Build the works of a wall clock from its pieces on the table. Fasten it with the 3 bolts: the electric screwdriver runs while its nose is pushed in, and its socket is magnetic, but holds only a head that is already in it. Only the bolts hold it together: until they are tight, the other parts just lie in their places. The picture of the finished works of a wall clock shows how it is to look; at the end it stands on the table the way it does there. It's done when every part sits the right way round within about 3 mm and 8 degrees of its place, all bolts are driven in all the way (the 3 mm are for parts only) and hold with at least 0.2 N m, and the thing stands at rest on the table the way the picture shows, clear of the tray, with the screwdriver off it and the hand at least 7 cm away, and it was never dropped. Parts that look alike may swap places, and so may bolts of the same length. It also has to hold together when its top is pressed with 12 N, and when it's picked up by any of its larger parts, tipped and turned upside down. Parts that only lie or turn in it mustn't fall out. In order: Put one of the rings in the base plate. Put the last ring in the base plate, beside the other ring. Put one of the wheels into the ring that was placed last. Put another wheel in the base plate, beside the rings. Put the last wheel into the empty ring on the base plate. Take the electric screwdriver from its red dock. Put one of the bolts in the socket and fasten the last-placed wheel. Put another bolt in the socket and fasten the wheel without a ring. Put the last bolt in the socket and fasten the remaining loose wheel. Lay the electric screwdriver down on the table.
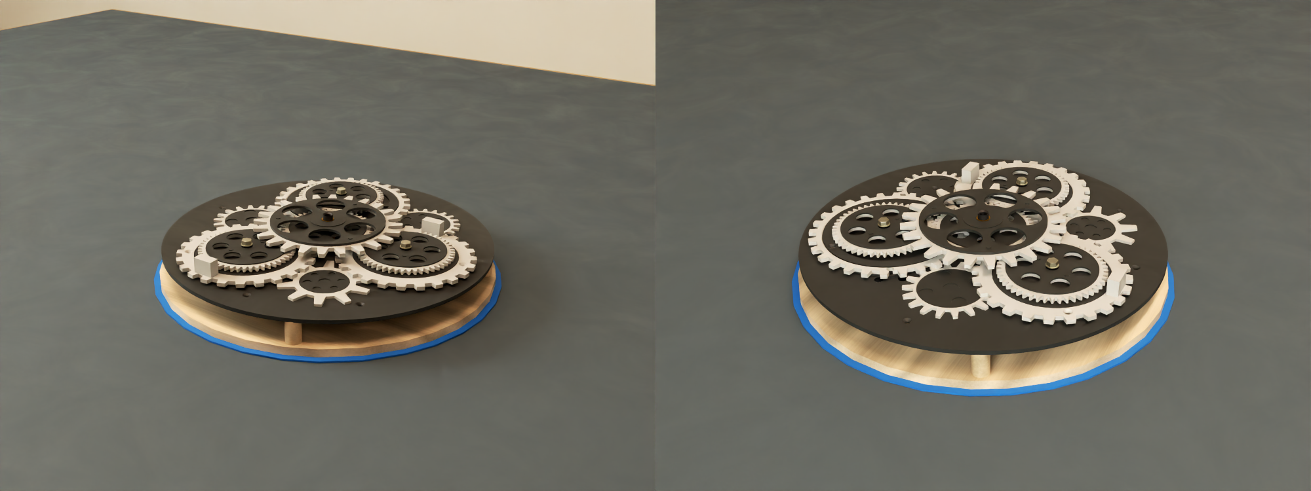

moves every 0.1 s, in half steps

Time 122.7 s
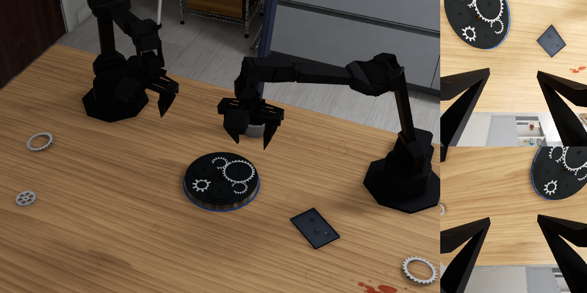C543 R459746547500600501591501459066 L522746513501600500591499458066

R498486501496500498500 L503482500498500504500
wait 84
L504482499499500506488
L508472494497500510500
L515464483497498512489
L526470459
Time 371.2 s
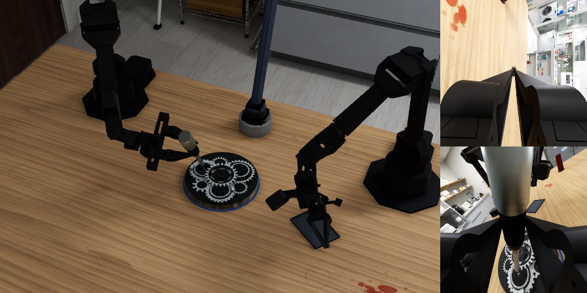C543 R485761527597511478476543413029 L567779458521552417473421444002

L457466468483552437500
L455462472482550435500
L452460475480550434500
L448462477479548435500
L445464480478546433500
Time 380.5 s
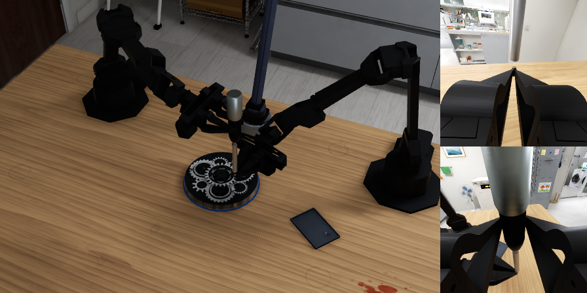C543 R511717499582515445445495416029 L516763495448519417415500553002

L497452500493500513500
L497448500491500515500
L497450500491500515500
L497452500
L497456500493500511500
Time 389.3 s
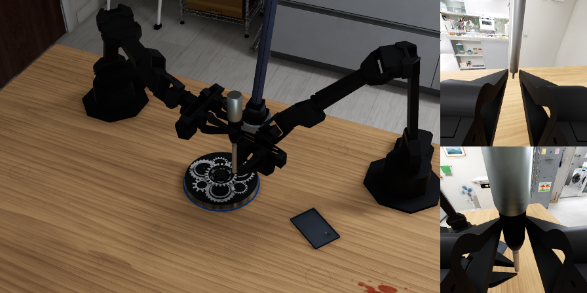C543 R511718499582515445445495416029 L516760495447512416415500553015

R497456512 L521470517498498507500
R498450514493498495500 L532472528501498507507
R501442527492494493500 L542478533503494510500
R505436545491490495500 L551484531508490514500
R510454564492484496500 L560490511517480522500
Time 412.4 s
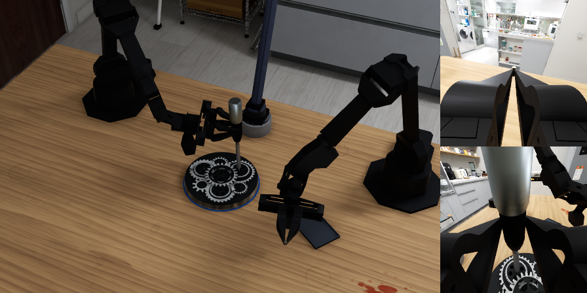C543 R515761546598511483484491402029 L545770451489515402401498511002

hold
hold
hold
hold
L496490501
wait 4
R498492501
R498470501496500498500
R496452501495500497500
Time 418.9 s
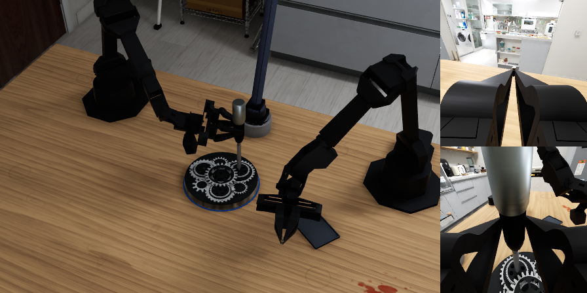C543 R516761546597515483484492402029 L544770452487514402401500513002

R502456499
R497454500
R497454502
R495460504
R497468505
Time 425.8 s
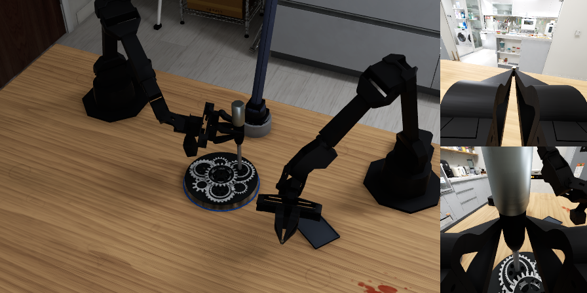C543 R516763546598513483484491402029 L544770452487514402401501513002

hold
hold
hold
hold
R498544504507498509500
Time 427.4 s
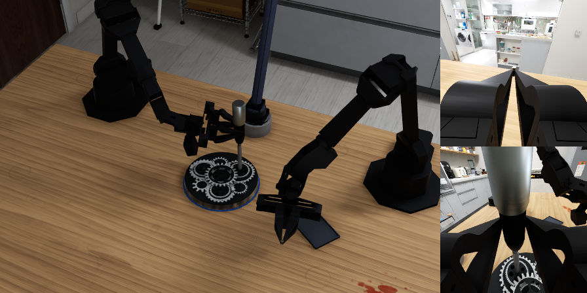C543 R516762545598514484484492402029 L544770452487514402401501513002

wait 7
R502472499493500498500
R502480499496500498500
R500488497499500498500
R499498498
R498504497500502500500
R496510498501502502500
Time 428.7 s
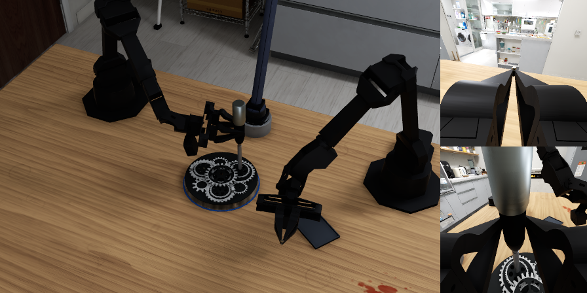C543 R516762545598514484484492402029 L544770452487514402401501513002

R495516497502502503500
R495522497
R495526497504500505500
R493530498503500507500
R492534499503500507500
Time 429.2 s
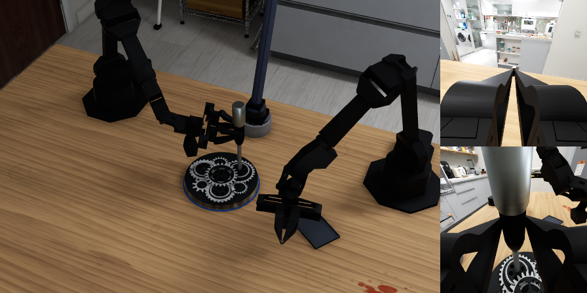C543 R516763545598514483484493402029 L544770452487514402401501513002

R492538499503500507500
R492542499505502509500
R492544499
R492544496
R493540495
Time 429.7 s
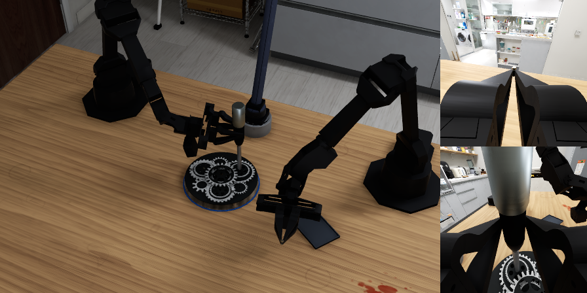C543 R516764545598514483484493402029 L544770452487514402401501513002

R496536495502500509500
R499534496
R499536498
R498540501505500509500
R497542502
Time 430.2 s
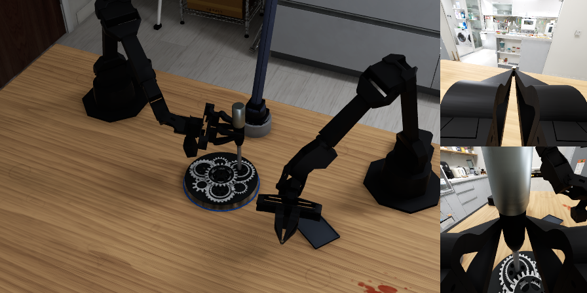C543 R516764545598514483484494402029 L544770452487514402401501513002

R497544505
R494542505
R493542503
R493540503
R493536501502498509500
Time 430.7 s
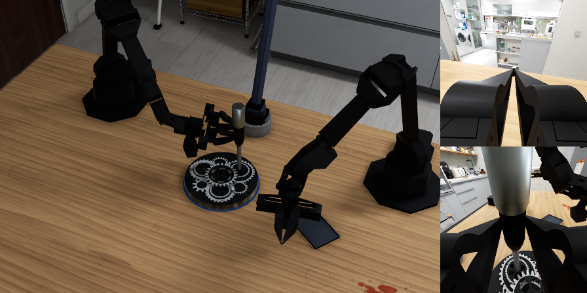C543 R516764545597514483483494402029 L544770452487514402401501513002

R494532499
R495530497
hold
R496528495502500506500
hold
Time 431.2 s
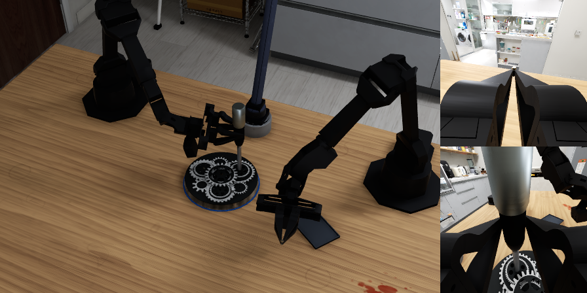C543 R516764545598515483484493401029 L544770452487514402401501513002

R495530497502500506500
R493532498
R494534499
R494536502503500507500
R495538504
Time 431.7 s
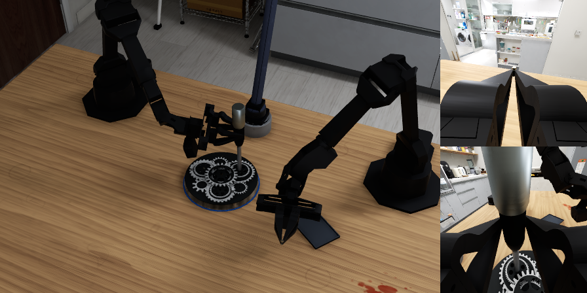C543 R516764545598514483484494401029 L544770452487514402401501513002

R495540504
R495540507
hold
R495542507
hold
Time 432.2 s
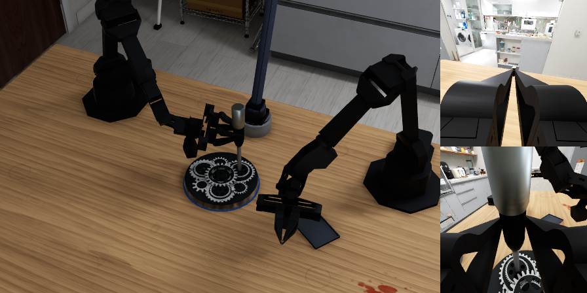C543 R516764545597514483483494402029 L544770452487514402401501513002

R498542507
R497542505505498509500
hold
hold
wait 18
R496536501506498508500
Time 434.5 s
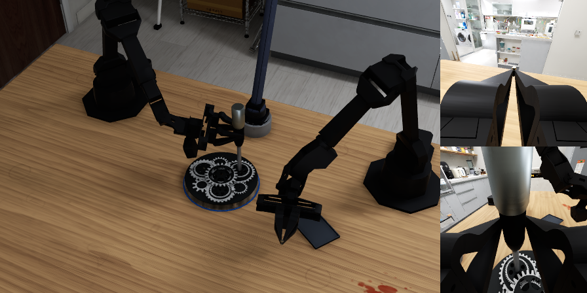C543 R516765545598514483483493402029 L544770452487514402401501513002

R496522488508498504500
R496504473516498498500
R496486457527498492500
R499474447531498488500
R498478443536498487500
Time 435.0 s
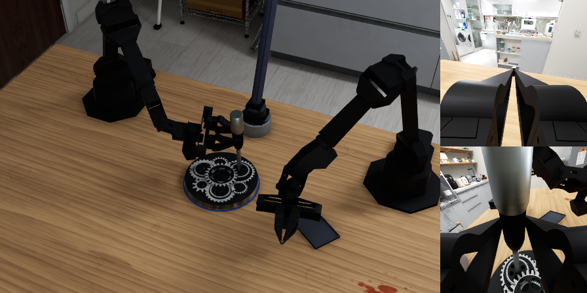C543 R515764539598513486484510402029 L544770452487514402401501513002

R497484441538498487500
R494486441540498486500
R492484442538498487500
R492474445531498488500
R491456451522498490500
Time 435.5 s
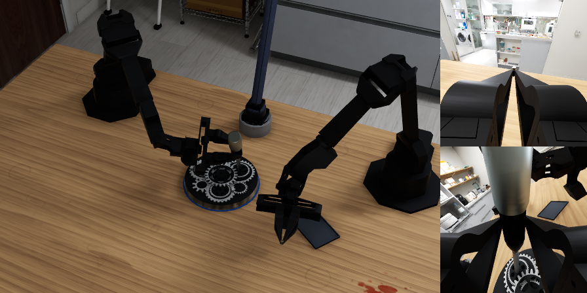C543 R514766530599511490486537408029 L544770452487514402401501513002

R493428462507498489500
R493414475497498490500
R496422485
hold
hold
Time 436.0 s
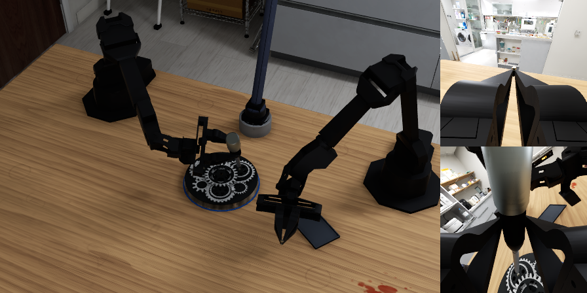C543 R513760525599509491488542410029 L544770452487514402401501513002

hold
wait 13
R502438496488502494500
R505416493483504498500
R508392478474508503500
R510370461466514509500
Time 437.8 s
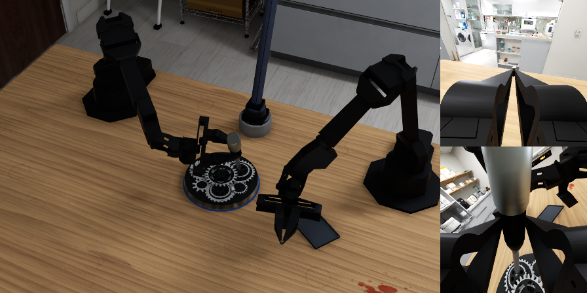C543 R513759523599512490486541410029 L544770452487514402401501513002

R509340447457522514500 L495482504498502504500
R503318439453530515500 L490476510498504504500
R497300441448534511500 L477468526498508507500
R490286446447536507500 L461458544497514510500
R483280457447536501500 L446450564497520510500
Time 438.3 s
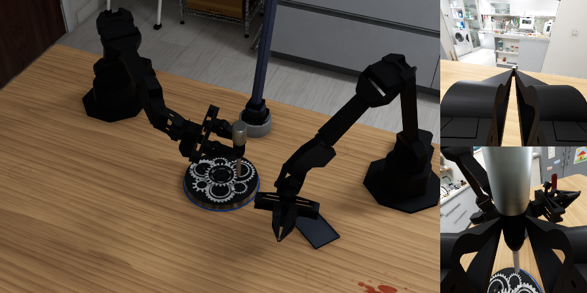C543 R514742510593522469465518408030 L541770455484515402401501516002

R478282466449534497500 L436446580497526510500
R477294477454530493500 L430450595499530508500
R477310487460524491500 L426454605499530508500
R479334499467518491500 L426458613501530507500
R479356509473512491500 L429458613501530507500
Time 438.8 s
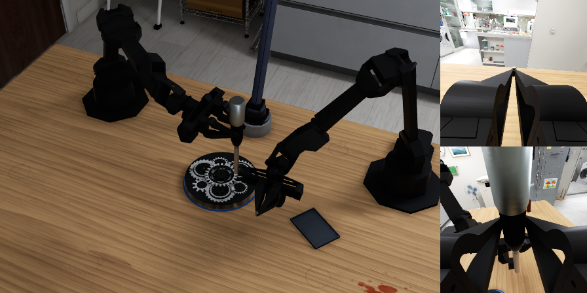C543 R512721501584516448448498415029 L528768472468516407406501533002

R482376517 L432456611502532509500
R485388522480504491500 L440452607500530510500
R486396524 L450448594500526510500
L460442578500520510500
L472438555502514512500
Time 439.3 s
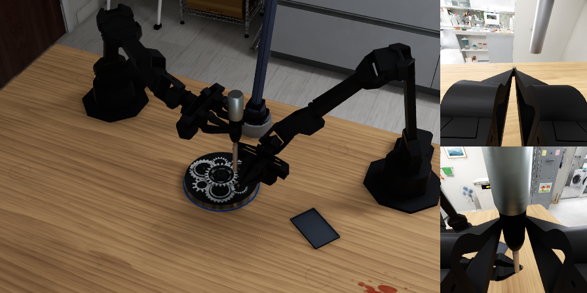C543 R511717499583514446446495416029 L518767491452517414413502549002

L483436534502510512500
L491438517
hold
L495450504
hold
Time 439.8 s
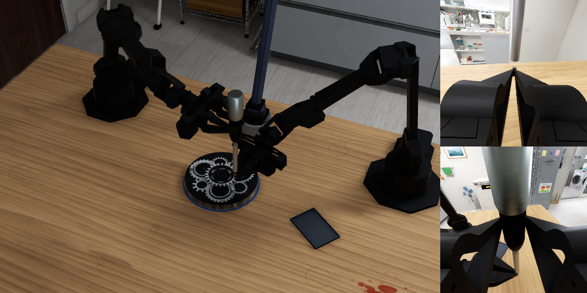C543 R511717499583514446446495416029 L516763495448518416415501553002

hold
hold
L498458501
hold
hold
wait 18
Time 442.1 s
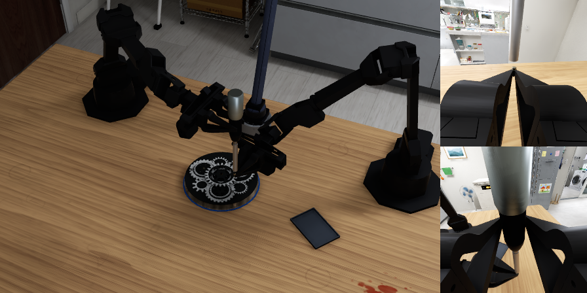C543 R511716500583514446446495416029 L516763495448518416415501553002

hold
hold
hold
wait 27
L501460502497500510500
L503456500494498512500
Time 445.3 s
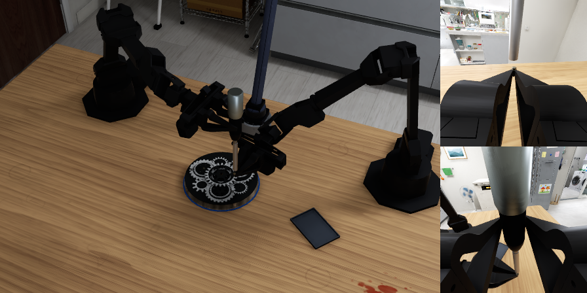C543 R511716500583513445446495416029 L516763495448518416415500553002

L503452500492498512500
L502448499490498513500
L502452499
L502454499494500512500
R489424522488500492500
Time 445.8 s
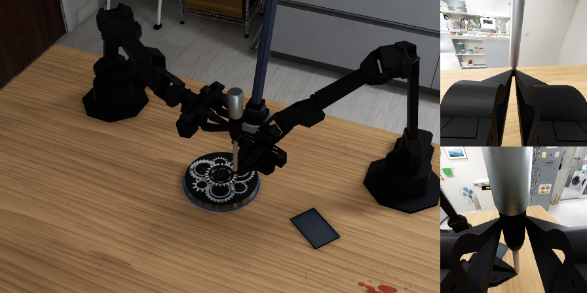C543 R511716500583513445446495416029 L516760495448514415415501552002

R492442516491500495500 L502456499496500511500
R494460512495500497500 L503456498495498509500
R497478510497500500500 L503456498493498511500
R499500506501500502500 L503446498493498513500
R503526500504498505500 L500432497492500516500
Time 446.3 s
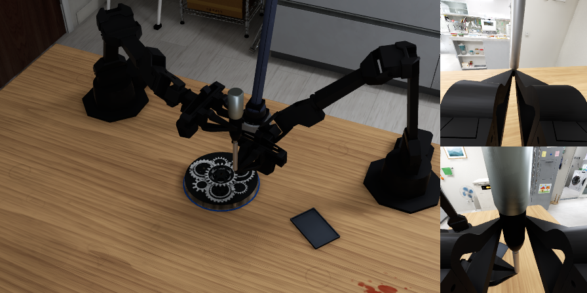C543 R511716500583514446446495416029 L516760495449512415414501552002

R505548496508498507500 L500420497489500519500
R505564493509498508500 L502410496489500522500
R505552493508498507500 L502414496491498520500
R502522499502498503500 L500432497495500517500
R497490502500500500500 L499446498497500512500
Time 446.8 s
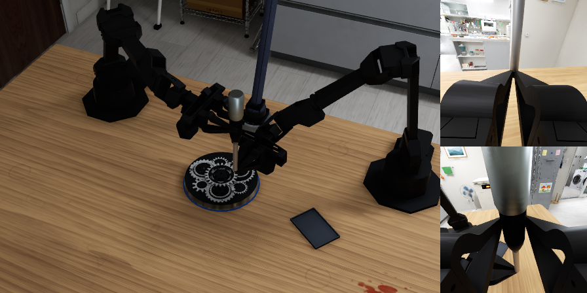C543 R511717500583514446446495416030 L516759495449512415414501552002

R493460508495500497500 L497458500499500511500
R492446512491502495500 L497464500499502508500
R492446512
hold
hold
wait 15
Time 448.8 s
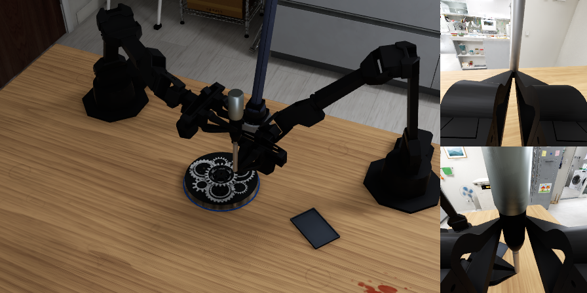C543 R511717500583514446446495416030 L516760495449512415414501552002

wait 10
L497464502499500508514
R493450513
hold
L498464501
hold
hold
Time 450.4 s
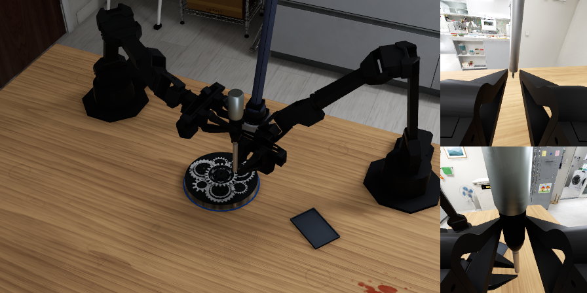C543 R511717500583514445446495416030 L516759495449513415414501552016

hold
L502464499
R493448513 L506466501
R493446513 L512468506
R491442515 L520470515498500507500
R492434519491500492500 L528470529
R490424523489498493500 L541472539499496508500
R490414526488498492500 L556478542502492509500
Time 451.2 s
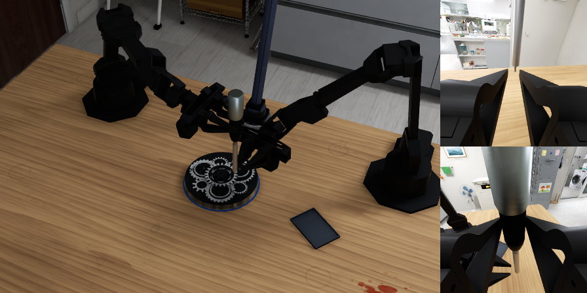C543 R511717500583515446446495416029 L520760499450513414414502551016

R489418532487496493500 L576484534505482509500
R487440538489492496500 L599488518505470509500
R486472550492488499500 L618492503506460508500
R483506562494482499500 L633494494505450506500
R480526575494478499500 L643496493505446503500
